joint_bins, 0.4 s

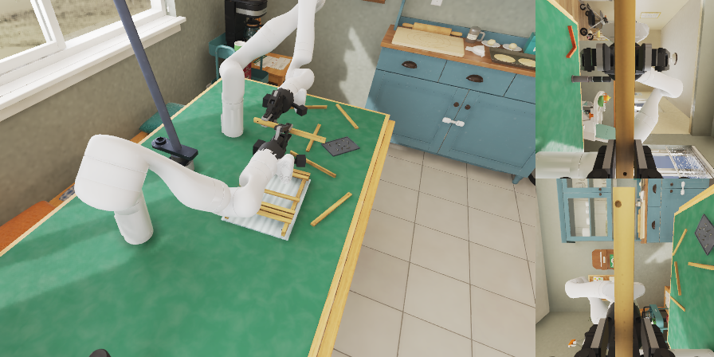R joints -37 54 -56 120 -76 50 64, 431 -24 329, 0 100 1, -1 1 -100, 30. L joints -40 49 -58 135 -87 49 77, 350 21 331, 1 -100 -2, 1 -2 100, 15. Camera 678 -801 889, -26 69 -67, 92 40 5

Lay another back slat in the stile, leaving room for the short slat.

122 127 130 128 135 133 123 90 119 125 129 128 140 132 118 37
